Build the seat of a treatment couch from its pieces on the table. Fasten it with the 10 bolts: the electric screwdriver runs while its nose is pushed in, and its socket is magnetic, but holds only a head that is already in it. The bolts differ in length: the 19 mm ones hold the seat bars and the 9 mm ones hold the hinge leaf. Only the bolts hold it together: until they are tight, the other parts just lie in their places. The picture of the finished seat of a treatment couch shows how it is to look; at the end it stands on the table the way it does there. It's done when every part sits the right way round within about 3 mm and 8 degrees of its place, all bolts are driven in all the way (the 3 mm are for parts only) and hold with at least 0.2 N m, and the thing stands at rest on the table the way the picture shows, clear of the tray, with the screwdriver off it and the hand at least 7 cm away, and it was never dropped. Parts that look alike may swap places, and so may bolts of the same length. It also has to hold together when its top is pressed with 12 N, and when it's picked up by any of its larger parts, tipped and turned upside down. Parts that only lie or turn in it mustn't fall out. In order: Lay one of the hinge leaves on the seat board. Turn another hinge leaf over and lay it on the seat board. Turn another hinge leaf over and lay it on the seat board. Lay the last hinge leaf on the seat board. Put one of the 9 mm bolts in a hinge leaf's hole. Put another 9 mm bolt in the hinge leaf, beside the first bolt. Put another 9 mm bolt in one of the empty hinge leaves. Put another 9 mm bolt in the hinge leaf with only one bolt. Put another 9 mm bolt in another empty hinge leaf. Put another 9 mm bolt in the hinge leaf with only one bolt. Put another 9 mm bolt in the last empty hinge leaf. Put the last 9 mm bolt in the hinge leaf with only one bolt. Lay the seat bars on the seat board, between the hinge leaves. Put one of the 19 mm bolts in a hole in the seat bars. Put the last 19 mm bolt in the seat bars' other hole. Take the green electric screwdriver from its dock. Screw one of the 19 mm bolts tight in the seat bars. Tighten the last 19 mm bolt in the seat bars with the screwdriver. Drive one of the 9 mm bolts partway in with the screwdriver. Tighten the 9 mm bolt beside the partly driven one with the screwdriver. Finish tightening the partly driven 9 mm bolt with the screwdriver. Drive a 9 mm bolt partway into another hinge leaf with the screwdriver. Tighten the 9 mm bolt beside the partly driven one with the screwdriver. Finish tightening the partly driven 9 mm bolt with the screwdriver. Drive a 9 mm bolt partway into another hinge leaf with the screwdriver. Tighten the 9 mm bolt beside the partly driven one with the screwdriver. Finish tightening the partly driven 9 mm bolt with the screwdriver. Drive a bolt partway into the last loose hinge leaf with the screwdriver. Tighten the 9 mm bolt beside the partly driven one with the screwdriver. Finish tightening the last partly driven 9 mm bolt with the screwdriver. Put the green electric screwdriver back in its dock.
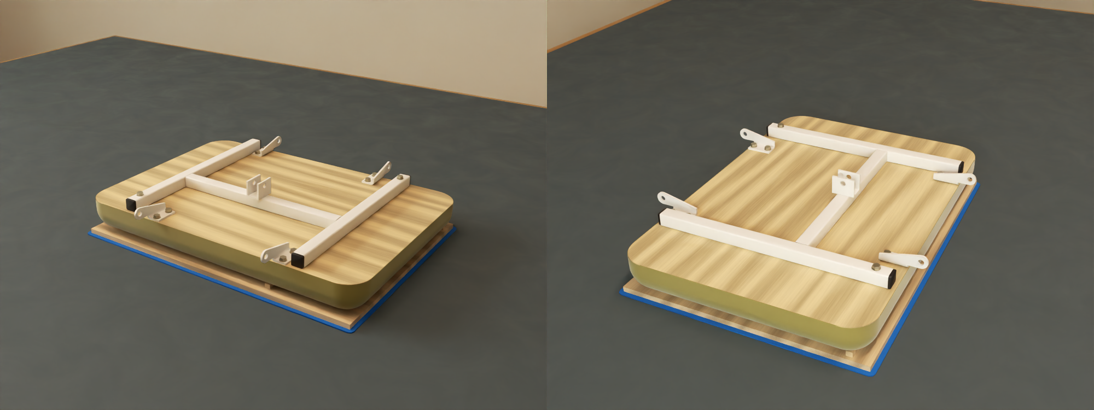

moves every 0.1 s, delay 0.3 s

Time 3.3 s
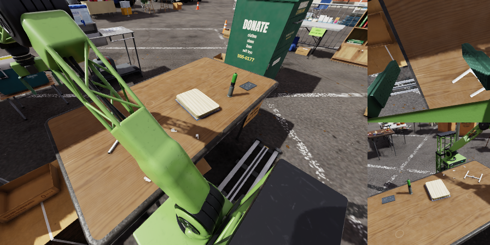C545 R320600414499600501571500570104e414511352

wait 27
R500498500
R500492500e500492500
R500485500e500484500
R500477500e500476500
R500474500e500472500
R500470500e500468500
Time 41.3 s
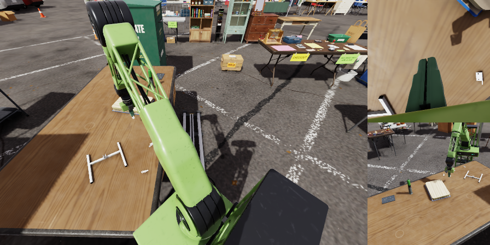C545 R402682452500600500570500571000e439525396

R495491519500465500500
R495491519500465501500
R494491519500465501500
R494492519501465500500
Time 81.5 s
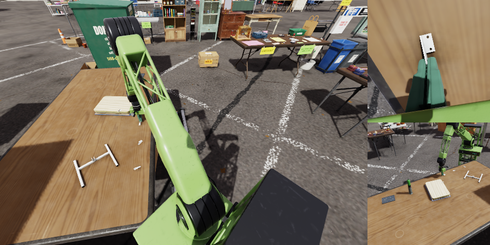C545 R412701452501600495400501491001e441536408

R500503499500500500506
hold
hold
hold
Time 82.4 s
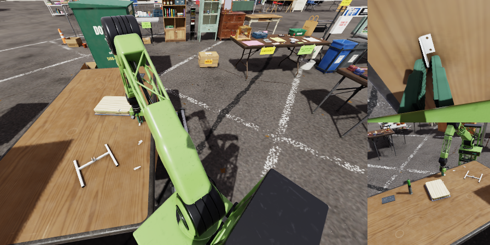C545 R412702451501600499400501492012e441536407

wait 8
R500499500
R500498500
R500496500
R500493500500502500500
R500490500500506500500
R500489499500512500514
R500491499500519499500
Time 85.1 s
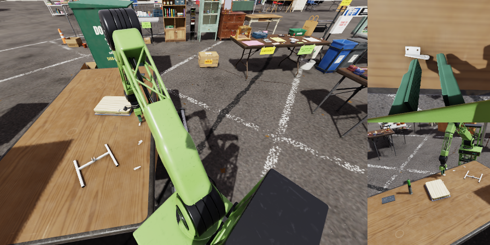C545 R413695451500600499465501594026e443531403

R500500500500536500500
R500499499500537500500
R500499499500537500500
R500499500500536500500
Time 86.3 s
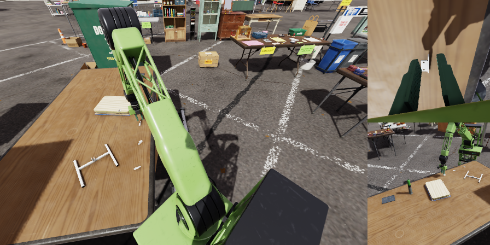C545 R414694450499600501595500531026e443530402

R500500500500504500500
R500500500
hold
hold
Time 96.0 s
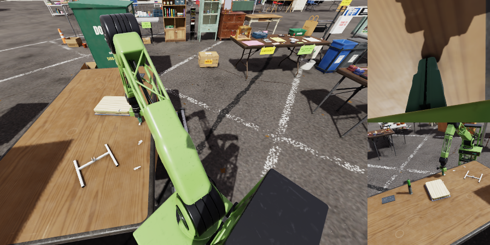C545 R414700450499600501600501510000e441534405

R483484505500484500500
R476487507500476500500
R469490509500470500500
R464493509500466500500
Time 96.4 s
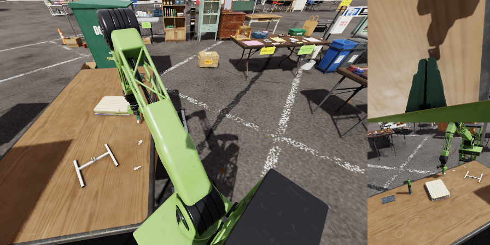C545 R411693451499600501598501520000e442530402

R463494509500464500500
R462493509500463500500
R462493509500463500500
R462494510500464500500
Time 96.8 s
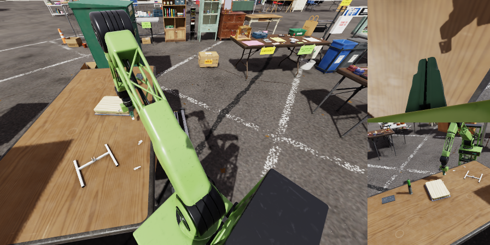C545 R395689455499600500575501567000e434532399

R462493510500464501500
R462493510500463501500
R462493510501463501500
R462495510501463500500
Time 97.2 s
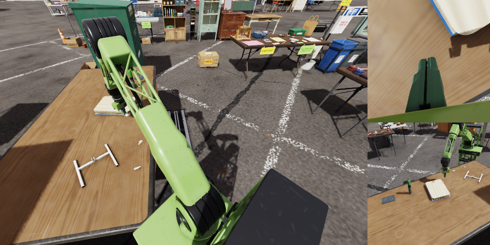C545 R379686460499600499529501596000e427537398

R462495510500463500500
R462497510500463500500
R461499510500464501500
R462501509500464501500
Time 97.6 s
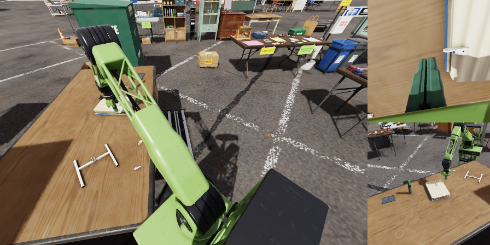C545 R362683464500600499474501597000e419544398

R462504510501463501500
R462504509501463500500
R463503510500464500500
R464504510500465501500
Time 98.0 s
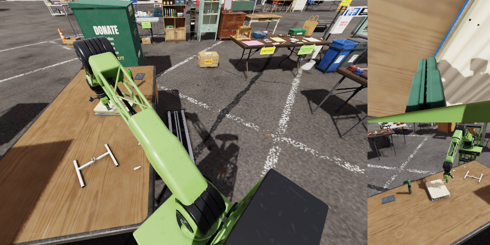C545 R345684468500600499428501569000e410555398

R467504509500468501500
R473503507501474501500
R481503505501481501500
R490501503500490500500
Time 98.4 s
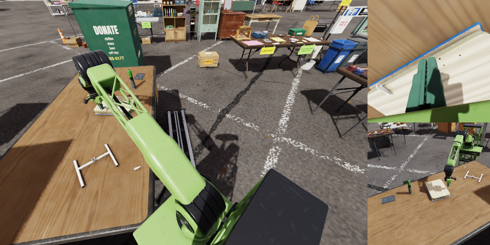C545 R330685472501600499403502524000e402568399

R495501501500496500500
hold
hold
hold
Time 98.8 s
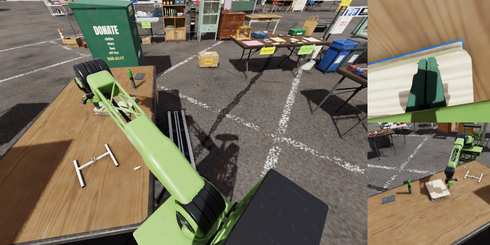C545 R324686473501600499400501506000e400573400

hold
hold
R500500500500499500500
hold
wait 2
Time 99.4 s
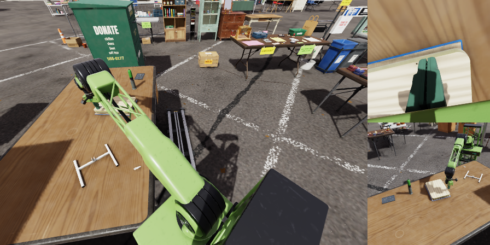C545 R324686473501600499400501506000e399573400

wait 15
R501501500
R504503499
R507507497500501500500
R508509497
R508510497
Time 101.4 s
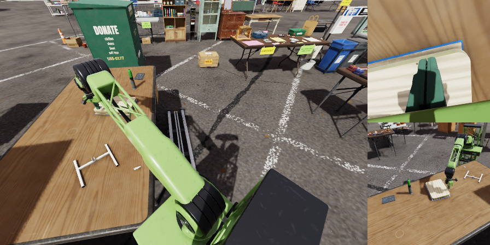C545 R325686473501600499400501505000e400573400

R506509498501500500500
R504507499
R501506499
R500504500
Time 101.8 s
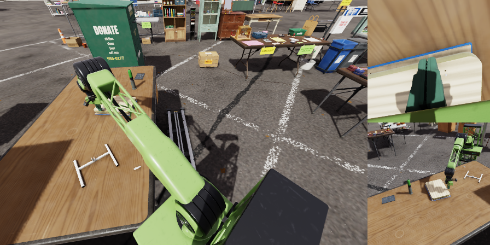C545 R328690472501600499400501506000e400572400

hold
hold
hold
hold
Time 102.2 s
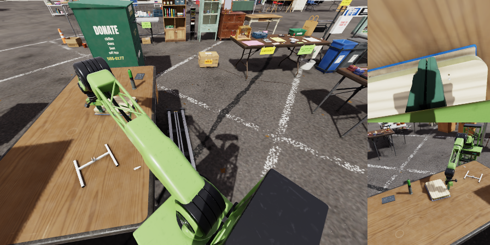C545 R328692471501600500400501506000e400572400

hold
hold
hold
hold
R500501500
hold
R500502500
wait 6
R500502500499500500514
R500502500499500500503
R500501500500500500500
hold
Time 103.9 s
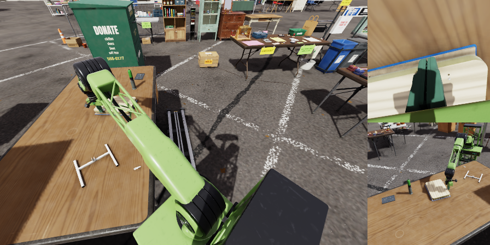C545 R328692471501600500400501506003e400572400

hold
hold
hold
hold
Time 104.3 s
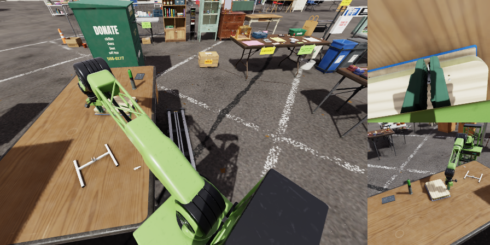C545 R328692471501600500400501506008e400572400

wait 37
R500498500
R500496500
R501492500500501500500
R503488499500503500500
R508484498500507500500
R516481495499514499500
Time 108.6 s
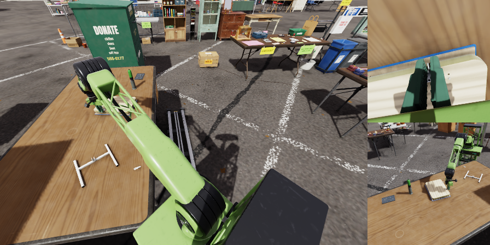C545 R328691471501600500400501506008e400572400

R524480493499521499540
R532482491499528499540
R536485490499533499540
R538490489499535498540
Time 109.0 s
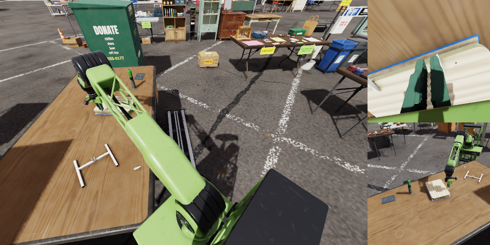C545 R335683470502600499403502526009e405562398

R539494489499536498540
R540498489499536498540
R540499489500536499538
R539500487500537499500
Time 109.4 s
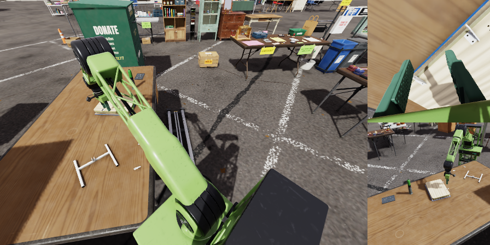C545 R351679466502600498428503570066e414548396

R539498487500537499500
R539498488500536498500
R538499489500536498500
R538500490500536499500
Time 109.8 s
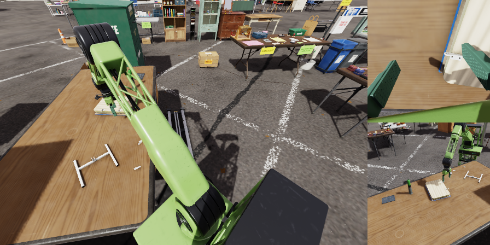C545 R366678461501600497469503595104e420540396

R539500490501536499500
R539499489501536499500
R539499489500536499500
R539500489500536500500
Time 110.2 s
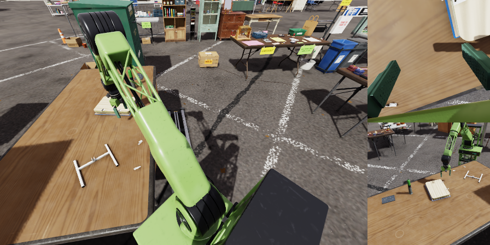C545 R385678456501600497529502596104e431530395

R538500489501536499500
R538499489501536499500
R537499489501537500500
R539499490501537500500
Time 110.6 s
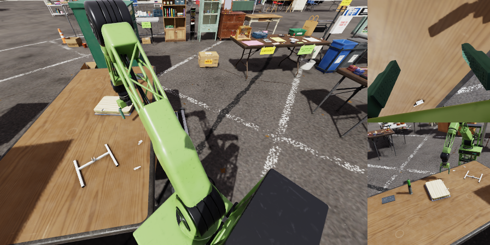C545 R402678451500600498574501567104e440523394

R538500490500535500500
R536500490500534500500
R532499491501531500500
R525499493501524500500
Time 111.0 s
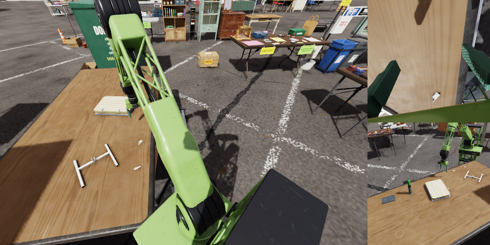C545 R417678447500600500597500525104e447518394

R517500495500517500500
R510500497500510500500
R504500499500504499500
R501500500
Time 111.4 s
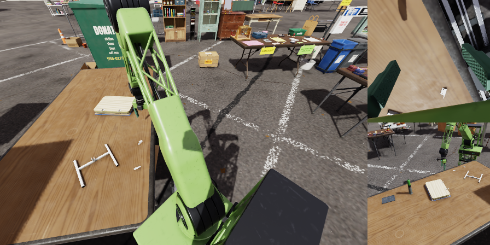C545 R429677443499600501598501482104e456513393

hold
hold
hold
hold
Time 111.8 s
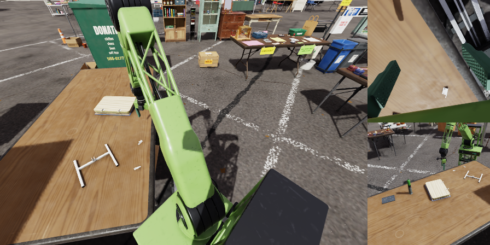C545 R431678442500600501598500478104e457513393

hold
B495504503
B484512508
B471521514
B461529519
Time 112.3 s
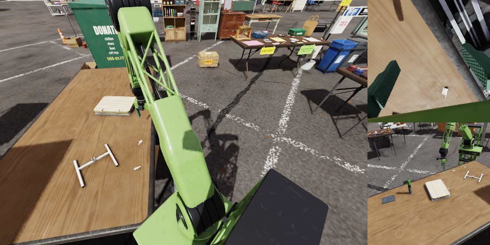C545 R431678442500600501598500478104e456513393

B456534522
B456534522
B461531520
B470526515
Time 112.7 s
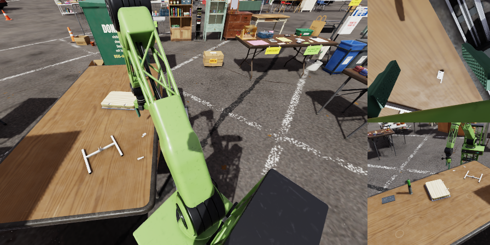C545 R431678442500600501598500478104e457513393

B482516510
B493506504
hold
hold
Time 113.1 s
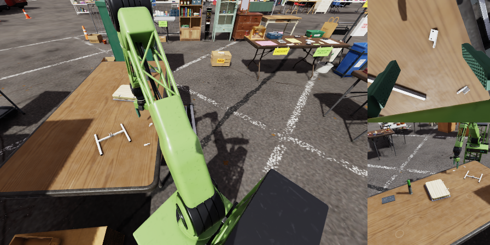C544 R431677443500600502598500478104e457513394

hold
hold
hold
hold
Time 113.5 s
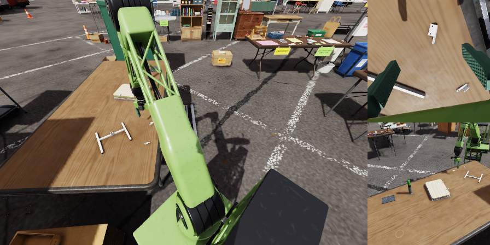C545 R431678442500600501598500478104e457513393

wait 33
R500500500500499499500
R501501499499495497500
R502503499497490494500
R504504499496484491460
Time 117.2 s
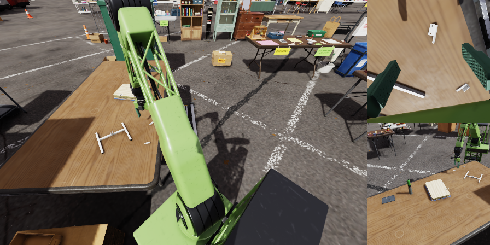C545 R431678442500600501598500478104e456513393

R505505498494477488460
R505505498493473485460
R506506499492470482460
R507506499492469482460
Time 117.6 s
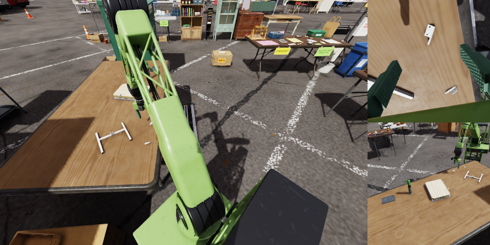C545 R432679442513599497599487502083e452516395

R507505499492468482472
R507505501492468481500
R505504502492468481500
R505504502492468482500
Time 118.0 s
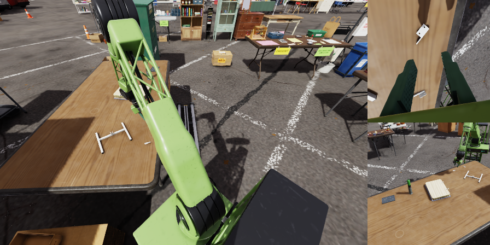C545 R435681442539592498581466547026e441523395

R505504502492468482500
R505505502492468481500
R503505503492468481500
R502504503492468482500
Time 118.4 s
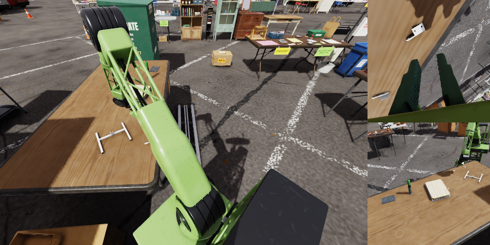C545 R437683443560579511540458582026e430530395

R502504504492468482500
R500505504492468482500
R499506504493468482500
R499507504493468482500
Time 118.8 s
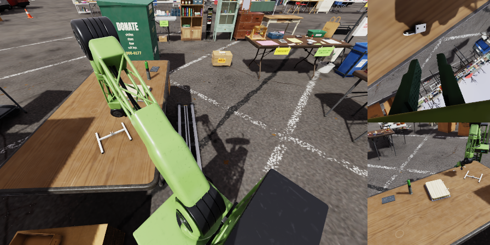C545 R438685445569564534487465593026e421537392

R498507504492469483500
R498507503493473485500
R498507502495478488500
R498505501496484491500
